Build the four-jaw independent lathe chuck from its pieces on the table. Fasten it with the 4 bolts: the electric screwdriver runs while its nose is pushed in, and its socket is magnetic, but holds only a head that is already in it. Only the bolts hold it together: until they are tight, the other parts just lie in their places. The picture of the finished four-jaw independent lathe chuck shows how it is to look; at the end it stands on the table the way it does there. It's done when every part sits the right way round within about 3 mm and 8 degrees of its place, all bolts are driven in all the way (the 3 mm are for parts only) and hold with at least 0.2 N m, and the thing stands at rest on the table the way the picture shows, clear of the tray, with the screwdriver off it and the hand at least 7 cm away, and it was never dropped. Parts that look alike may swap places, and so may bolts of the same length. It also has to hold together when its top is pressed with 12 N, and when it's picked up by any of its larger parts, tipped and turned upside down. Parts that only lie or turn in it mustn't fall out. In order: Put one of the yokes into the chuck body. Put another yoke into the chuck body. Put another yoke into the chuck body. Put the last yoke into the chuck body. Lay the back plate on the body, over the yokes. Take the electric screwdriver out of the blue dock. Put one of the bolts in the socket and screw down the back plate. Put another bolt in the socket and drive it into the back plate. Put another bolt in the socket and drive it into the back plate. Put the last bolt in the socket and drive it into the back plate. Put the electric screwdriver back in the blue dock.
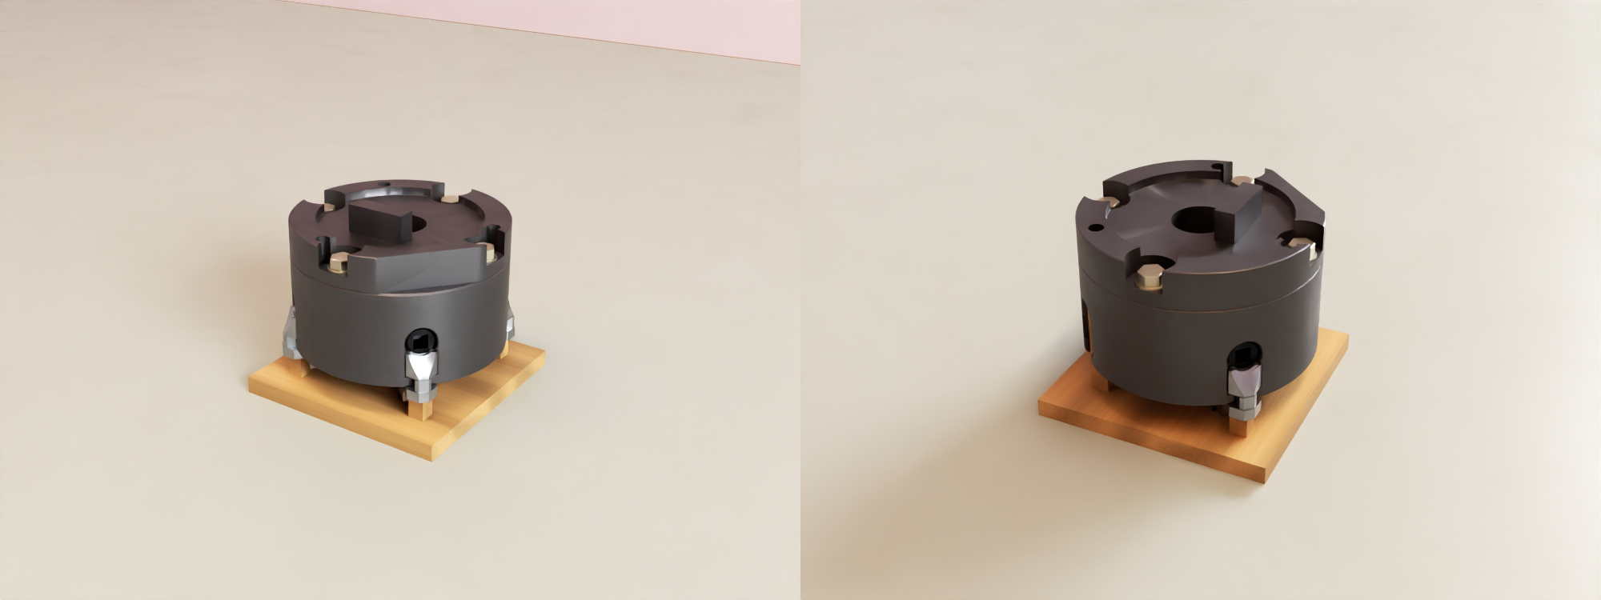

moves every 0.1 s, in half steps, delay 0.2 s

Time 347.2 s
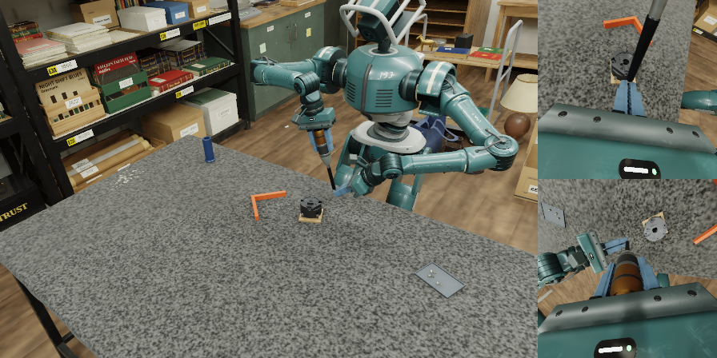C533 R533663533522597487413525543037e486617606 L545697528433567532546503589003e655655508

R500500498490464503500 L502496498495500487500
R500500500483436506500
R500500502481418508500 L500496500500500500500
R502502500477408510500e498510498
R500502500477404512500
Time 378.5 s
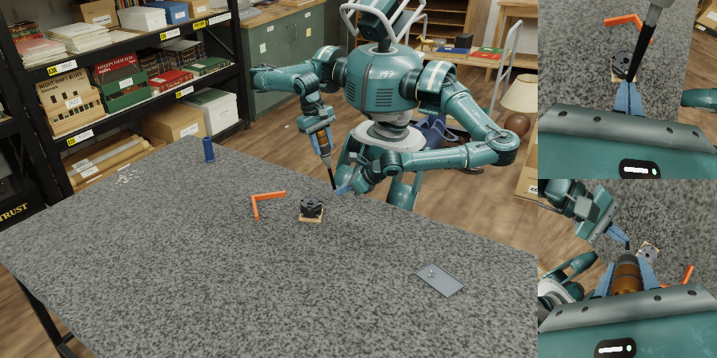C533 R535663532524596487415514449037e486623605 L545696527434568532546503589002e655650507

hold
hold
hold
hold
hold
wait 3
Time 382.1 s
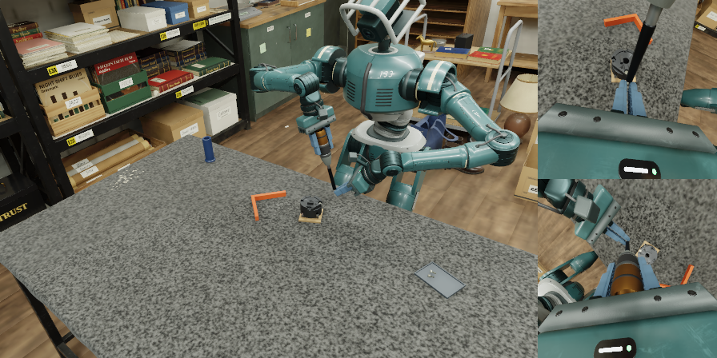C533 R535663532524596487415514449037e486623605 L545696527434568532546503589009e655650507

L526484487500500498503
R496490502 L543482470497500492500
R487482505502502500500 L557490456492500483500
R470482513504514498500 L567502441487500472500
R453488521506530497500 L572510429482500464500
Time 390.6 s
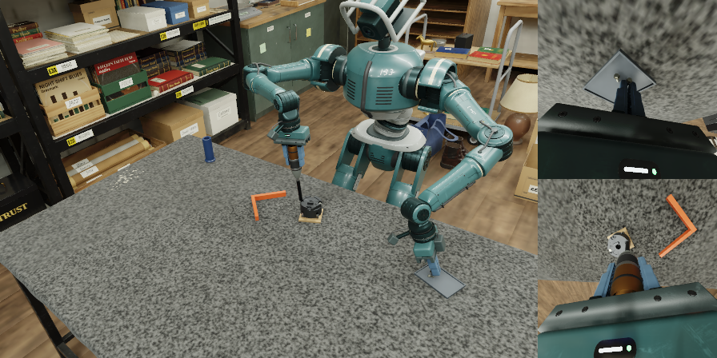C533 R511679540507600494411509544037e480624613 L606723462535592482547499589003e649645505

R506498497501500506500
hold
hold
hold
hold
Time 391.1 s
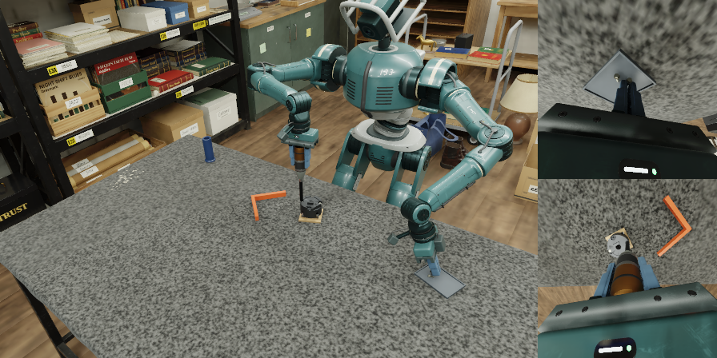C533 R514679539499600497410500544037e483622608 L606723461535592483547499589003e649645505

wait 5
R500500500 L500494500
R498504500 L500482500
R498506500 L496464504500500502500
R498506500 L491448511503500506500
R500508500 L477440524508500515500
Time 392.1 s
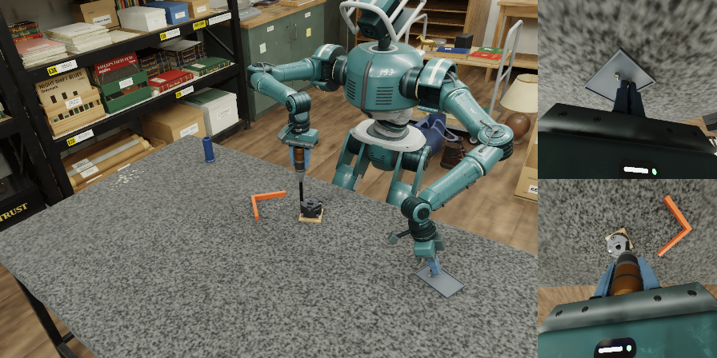C533 R514679539499600497410500544037e483623608 L606722461535592482547499588003e650644505

R500510500 L459436542515500528500
L444442558518500534500
R500508500 L435454567518500536500
L430462571520500538500
L427468577520500538500
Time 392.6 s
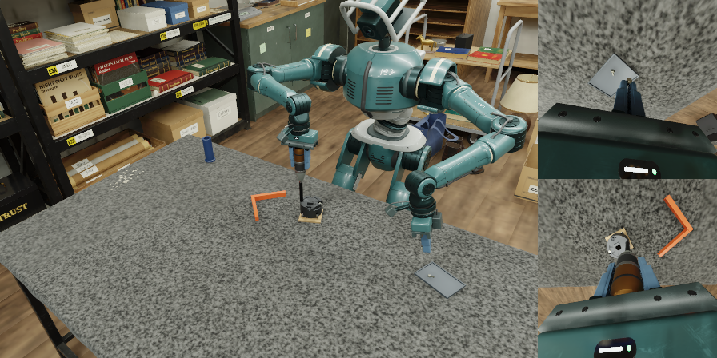C533 R514680539499600497410500544037e483623608 L599706468520597489547500588003e657639506

L425474579520500536500
R498508500 L425478577520500536500e508502503
L423480576518500538500
R498508500 L423482580518500538500
L423486578520500538500
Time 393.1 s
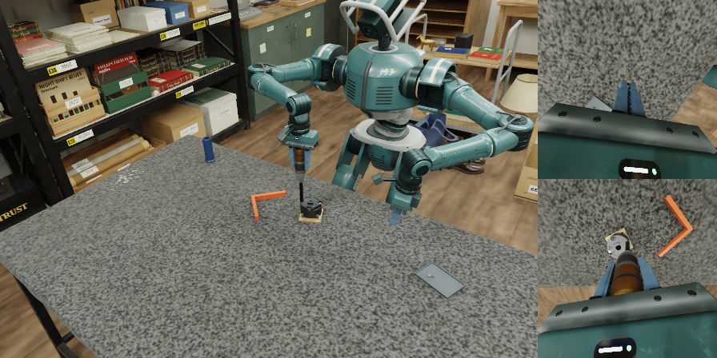C533 R514680539499600497410500544037e483623608 L581697489485599507547501588003e661639507

R498508500 L423490576520500538500
L426494575520500538500
R498508500 L425500577520500540500
L430508573518500540500e486534502
R500508500 L441520562516500536500
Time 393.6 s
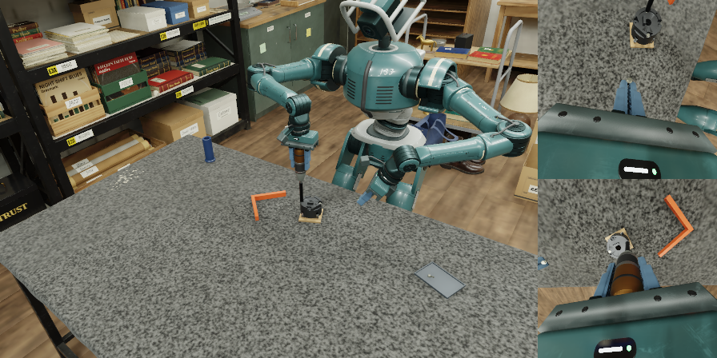C533 R514681539499600497410500544037e483623608 L559693512449582525546502589003e661645508

L457526546513500526500
R500508500 L478528522507500513500
L491522507
L498512502
hold
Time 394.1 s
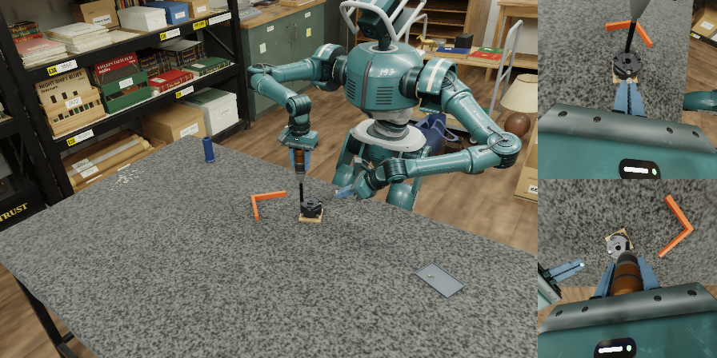C533 R514681539499600497410500544037e483624608 L546698526429562534546503589003e657654509

R498508500
hold
hold
hold
hold
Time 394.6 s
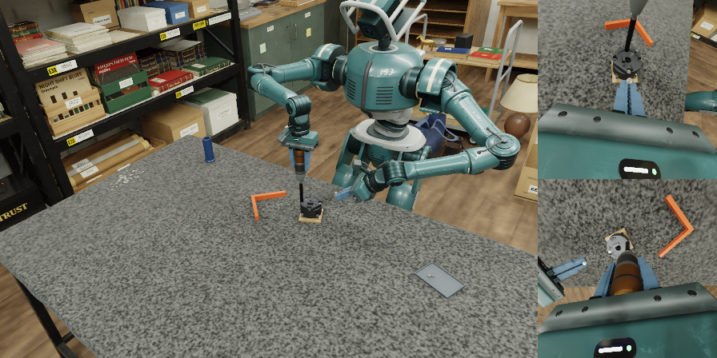C533 R514681539499600497410500544037e483624608 L545700526429561534546503589003e657655509

hold
hold
hold
hold
hold
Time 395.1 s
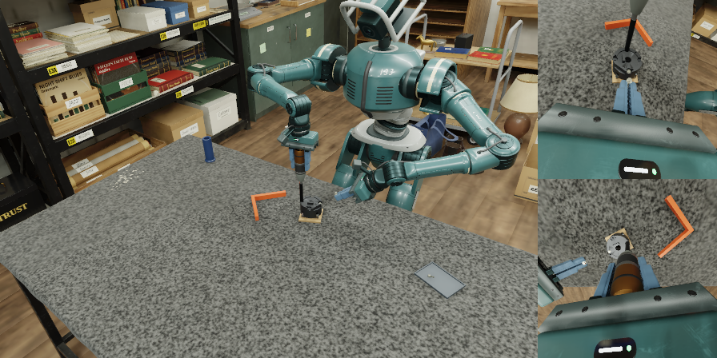C533 R514681539499600497410500543037e483624608 L546700526429561534546503589003e657655509

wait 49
R500502500
R500496500
R500486500
R500474498
R504452498498500500500
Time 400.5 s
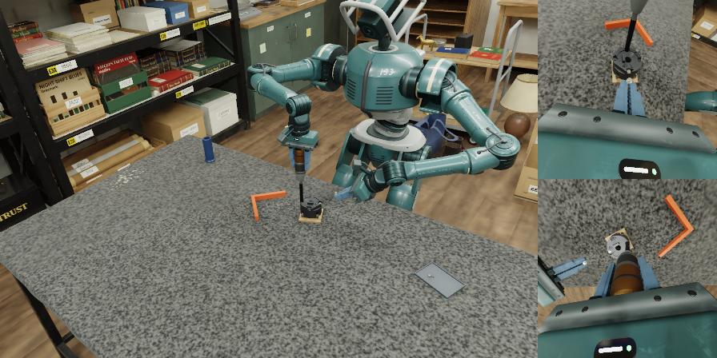C533 R514681539499600497410500544037e483623608 L545700526429561534546503589003e657655509

R512438497496500496500
R529428493495500487500
R549424489492500479500
R566442485488500477500
R576474484487500474500
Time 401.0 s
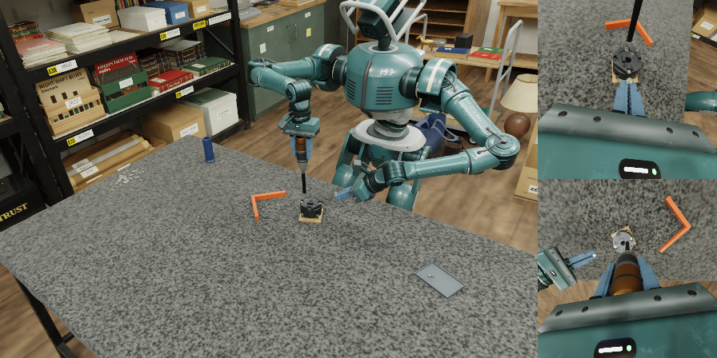C533 R517668538503600495410505544037e484618608 L545700526429561534546503589003e657655509

R564502485490500479500
R537514490495500489500
R515512496
R504506498
hold
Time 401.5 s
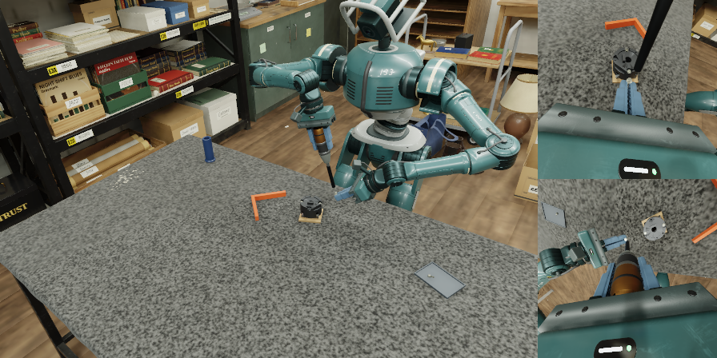C533 R534662534522597486413525543037e485620606 L545700526429561534546503589003e657655509

hold
hold
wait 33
L500498504
L499494508
L499490508
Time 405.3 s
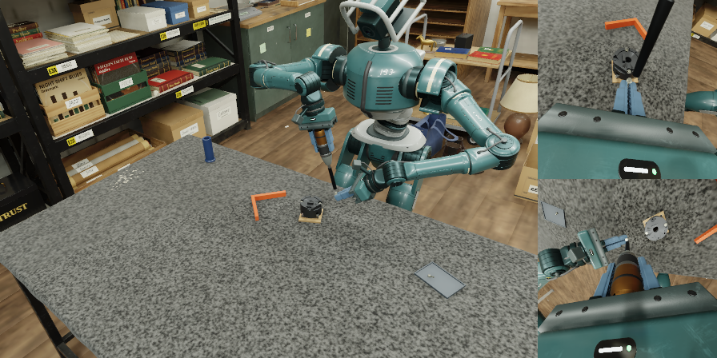C533 R534663533522597486413526543037e485620606 L545700526429561534546503589003e657655509

L501488506
L502490504
L500492502
L498494504
L497496506
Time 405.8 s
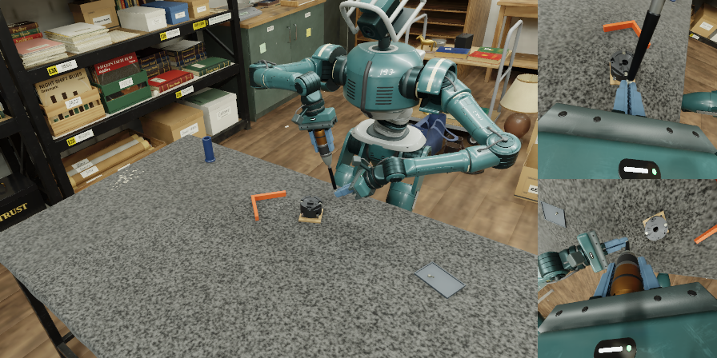C533 R534663533522597486413526543037e485620606 L545697528429561534546503589003e657654509

L496496502
L496496498500500498500
R502500500498500498500 L498496496497500492500
L502496500493500487500
L502496502490500483500
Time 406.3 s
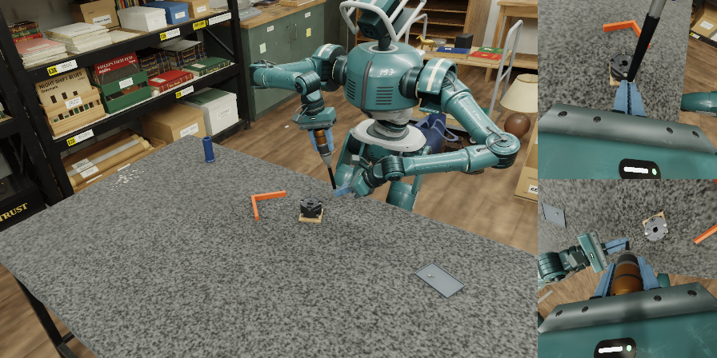C533 R534663533521597486413525543037e486620606 L545697528430562534546503589003e656653509

L504498500490500481500
R502500498496480502500 L502498498494500485500
R502500498489452505500 L502498500497500492500
R500500498483428508500 L502496500
R502500500479412510500 L500496500498500500500
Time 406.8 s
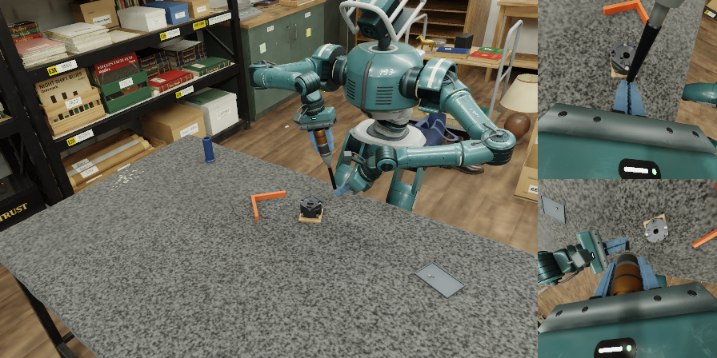C533 R534663533522597486409525532037e485620606 L545696528441576529546502589003e651649506

R500500500477406510500
R500500500477404510500
R500500498481426508500
R502498500489458505500
R502498500496490502500 L500498502
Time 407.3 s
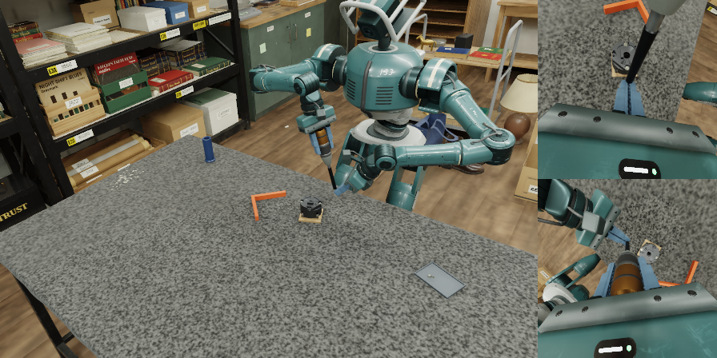C533 R536663533525596487415515450037e485624605 L545696528442576528546503589000e651649506

R500498500502518498500
R500498500504524496500
hold
hold
L500498500
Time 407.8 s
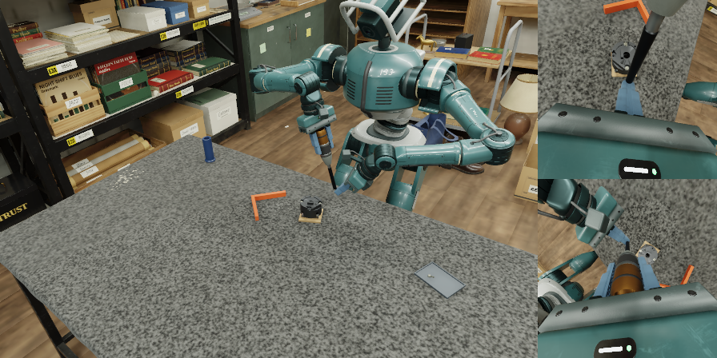C533 R536663533524596486415514449037e485624605 L545696528442577528546503589000e651648506

hold
hold
hold
hold
hold
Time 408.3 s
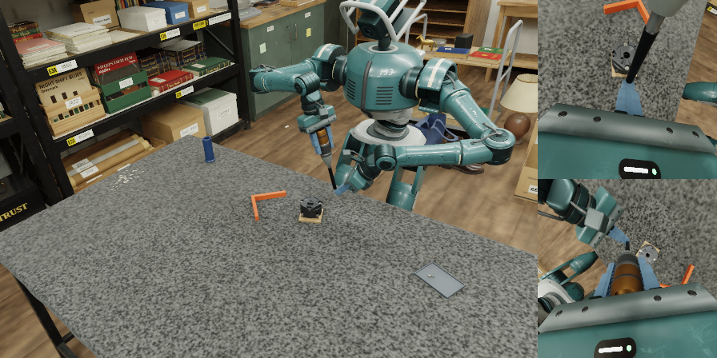C533 R536663533524596486415514450037e485624605 L545696528442576528546503589000e651649506

hold
hold
hold
hold
hold
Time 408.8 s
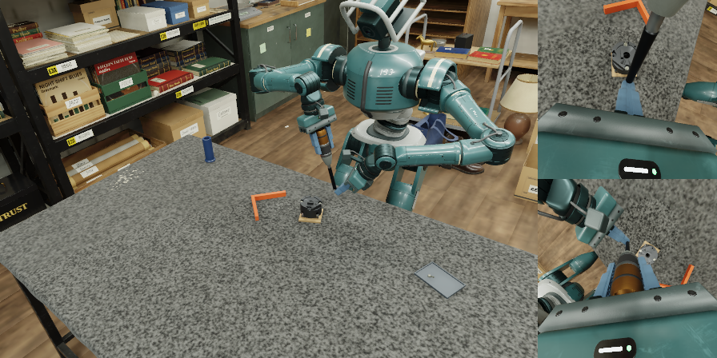C533 R536663533524596486415514450037e485624605 L545696528442576528546503589000e651648506

hold
hold
hold
hold
hold
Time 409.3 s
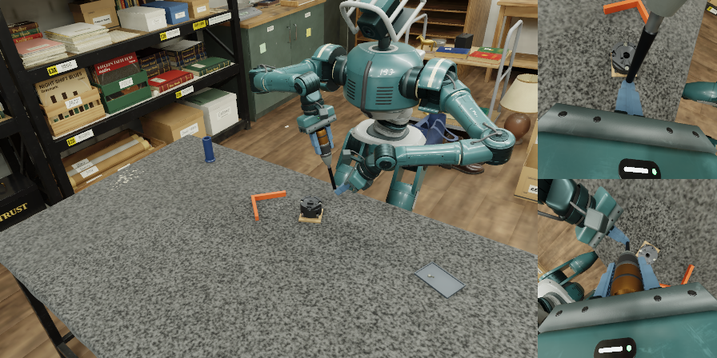C533 R536663533524596486415514450037e485624605 L545696528442576528546503589000e651648506

hold
hold
hold
R500498500
hold
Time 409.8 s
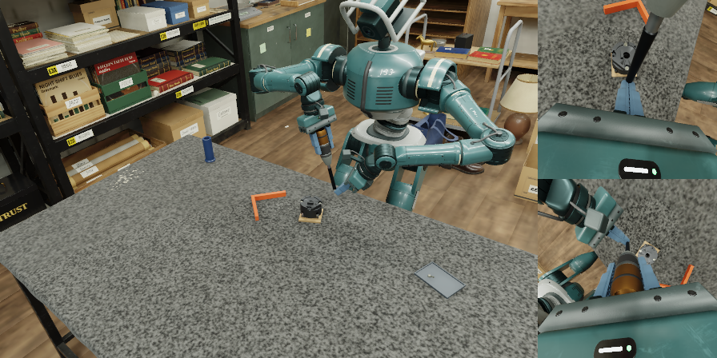C533 R536663533524596486415514450037e486624605 L545696528442576528546503589000e651648506

hold
hold
hold
hold
hold
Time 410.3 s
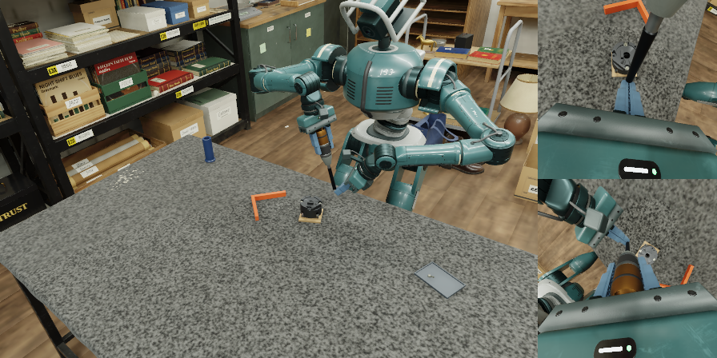C533 R536663533524596486415514450037e485624605 L545696528442576528546503589000e651648506

hold
hold
hold
hold
hold
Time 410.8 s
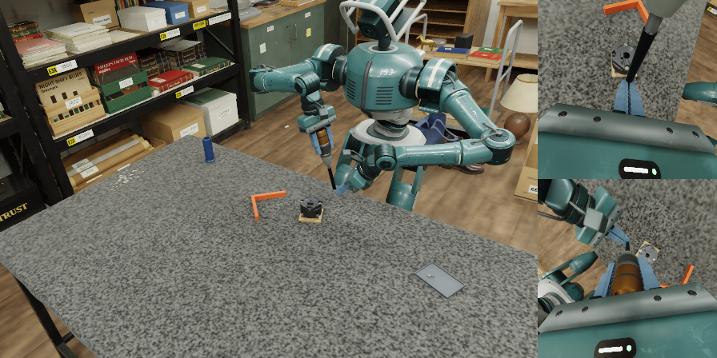C533 R536663533524596486415514450037e485624605 L545696528442576528546503589002e651648506

hold
hold
hold
hold
L500502502500500500514
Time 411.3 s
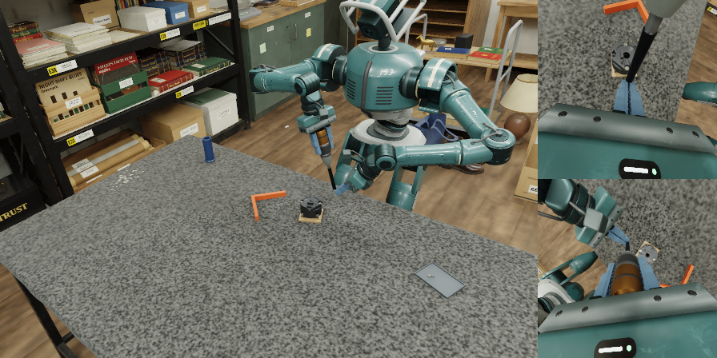C533 R536663533524596486415514450037e486624605 L545696528442576528546503589002e651648506

L500504500500500500512
L504500498
L515488494
R498496502 L528478483500500498504
R493486505 L546482465497500490500
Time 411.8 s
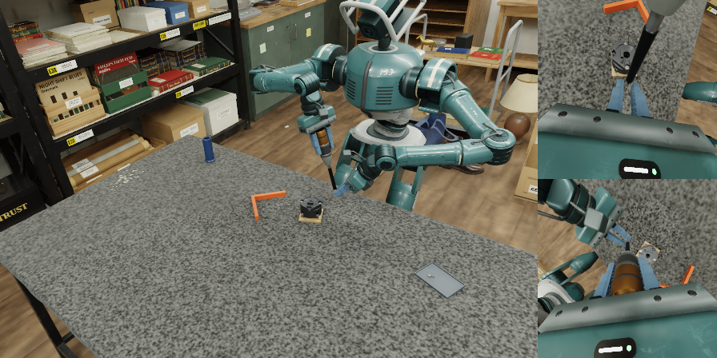C533 R536663533525596486415514449037e485624605 L546696528442576528546503589014e651649506

R483480510502508498500 L560490446494498481500
R466486520506528497500e483486528 L570500431493496473500
R452496531513548493500 L575506421491494467500e524470503
R452504539515560492500 L575512415490494465500
R455514542515564494500 L574514413489494467500
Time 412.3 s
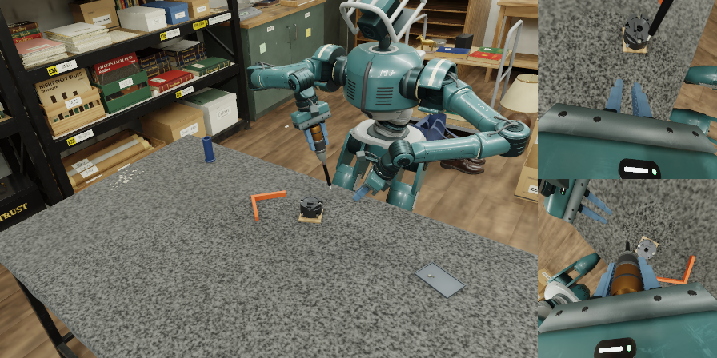C533 R532661535524596486411517458037e483623608 L559692516452584524545500589018e660644507

R462526538517564494500 L574516411489494467500
R468532533517564492500 L570516413487494466500
R473542529515560492500 L568522413487494466500
R479546524511550495500 L566526410485494466500
R489540513506528497500 L564532410485494466500e477492491
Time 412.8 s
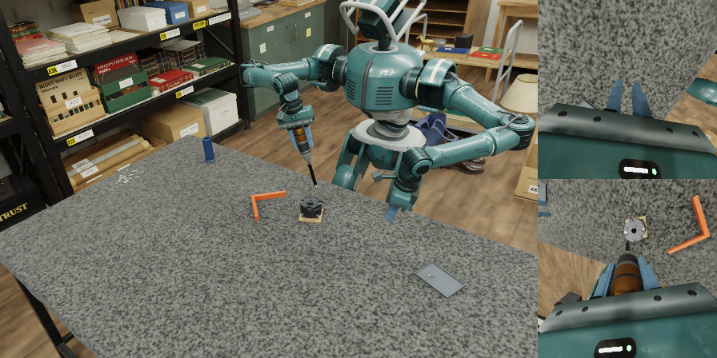C533 R518668546523596486407526525037e476624621 L580696490482598512538496592018e662639508

R496528504 L564536410485492466500
R498512500502502500500 L562538412483492466500
R500500500 L557544422483494468500
L549554435485496472500
L538556450486496476500
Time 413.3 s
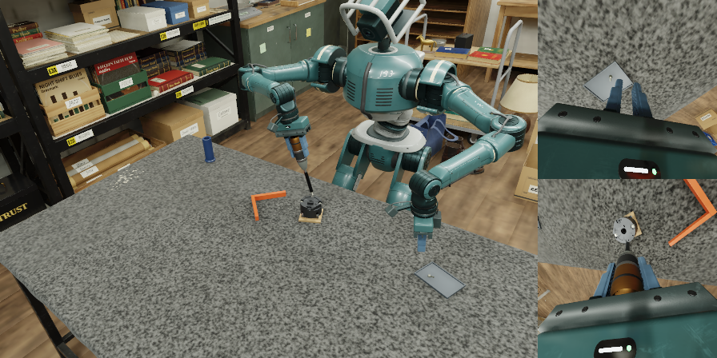C533 R515676549522597486414526543037e474629626 L597705466513599499530497595018e656638505

L519546472
L507532489
L502516498
L500504500
hold
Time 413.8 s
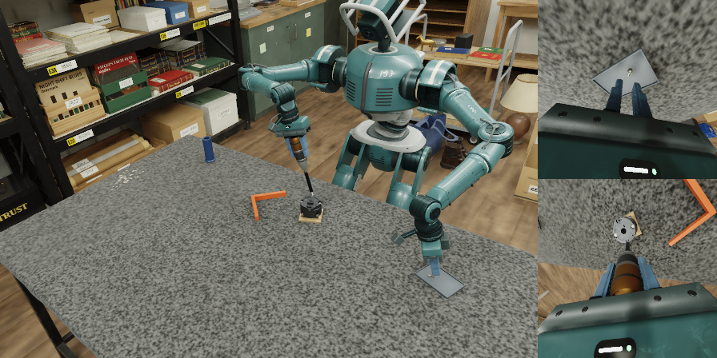C533 R515676549522597486413526543037e474629626 L604717458527596493528499596018e649643504

hold
hold
hold
hold
hold
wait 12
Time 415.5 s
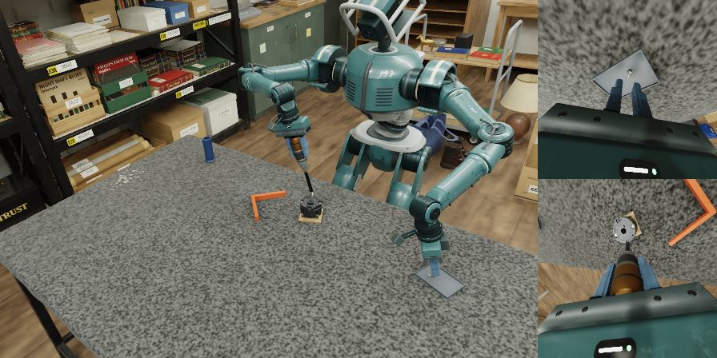C533 R515676549522597486413526543037e474629626 L604717458526596492528500596018e649643504

hold
hold
hold
hold
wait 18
R500500500 L500504500500500500494
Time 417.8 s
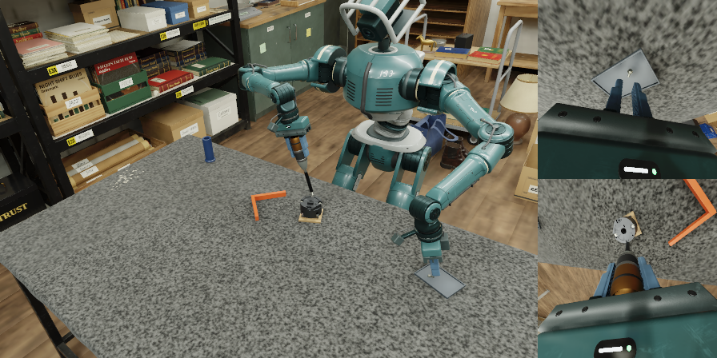C533 R515676549522597486413526543037e474629626 L604717458526596492528500596018e649643504

R500506500498500500500 L500508500
R500510498 L500514502500498500500
R500510498 L500522502
R500506498 L500522502
R500504500 L502518502
R498502500 L502510500
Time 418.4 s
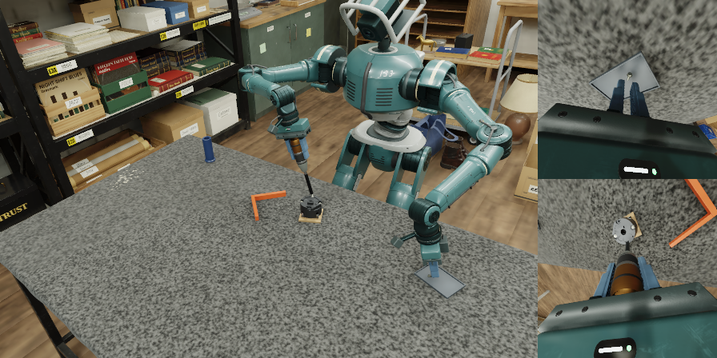C533 R515678549522596485414526543037e474630626 L604720458526596493527500596012e648644505

R496502498 L500506500
R498502500500500502500 L500502500500498500488
R504498502500500504500
R508496503501502508500 L500500500500500500500
R513494495505500511500
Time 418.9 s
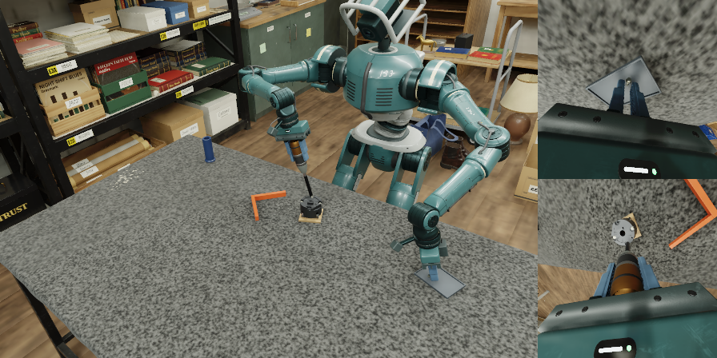C533 R515680548522597485413526543037e474630626 L604723458526596493527500596008e647646505

R515494490507500513500
R519494488508500515500
R521494490508500517500
R523496490508500517500
R521498490508500515500
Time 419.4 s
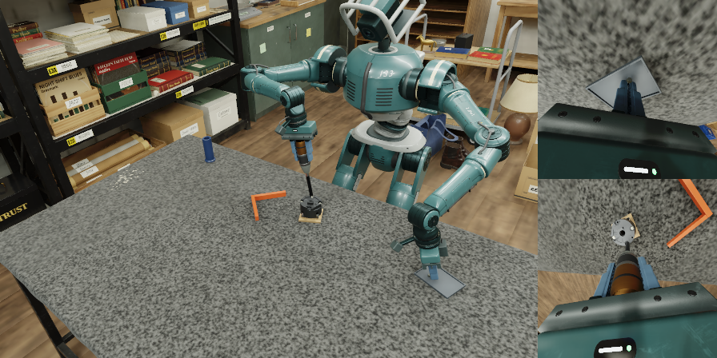C533 R519679547512599490411515544037e477627619 L604723458527596493527500596003e647646505

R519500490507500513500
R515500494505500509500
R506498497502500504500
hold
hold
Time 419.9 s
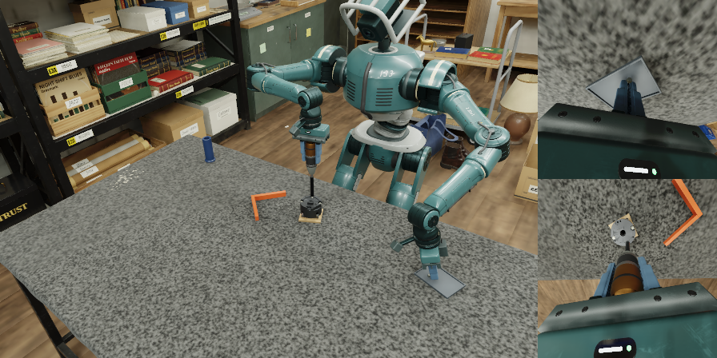C533 R523679545499600496410500544037e483623609 L604723458526596493527500596003e647646505

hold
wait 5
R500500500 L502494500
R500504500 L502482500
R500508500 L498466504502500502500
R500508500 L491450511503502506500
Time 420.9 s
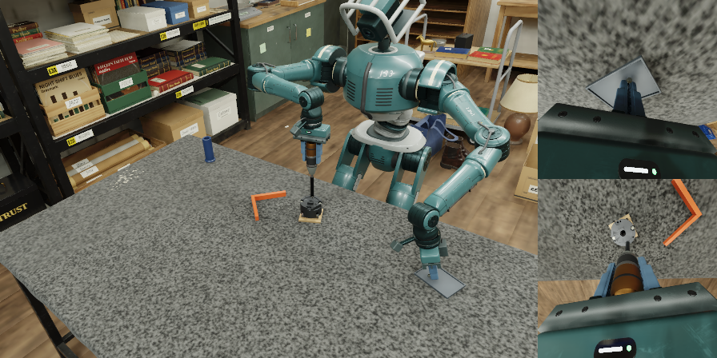C533 R524679544498600496410500544037e483623609 L604722458527596493527500596003e647646505

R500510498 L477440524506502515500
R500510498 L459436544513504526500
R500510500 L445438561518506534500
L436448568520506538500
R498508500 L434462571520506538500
